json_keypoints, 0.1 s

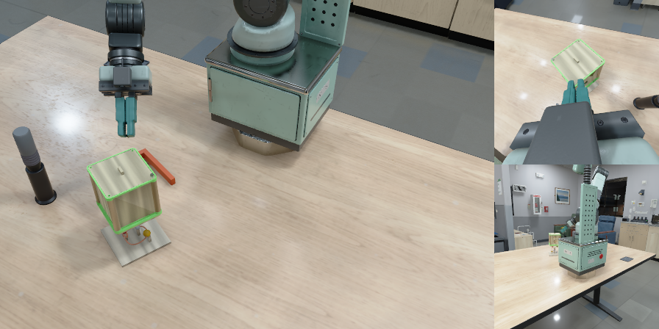R 383 -128 232, 65 39 -65, 52 -85 0, 6. Camera 950 440 893, -63 -34 -70, -48 88 1
{"arm": {"points": [305.6, -175.0, 310.2, 376.4, -116.5, 231.8, 390.0, -138.9, 231.7]}}

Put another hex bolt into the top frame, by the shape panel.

{"arm": {"points": [317.0, -159.2, 309.4, 389.1, -100.8, 232.6, 400.0, -117.7, 232.6]}}
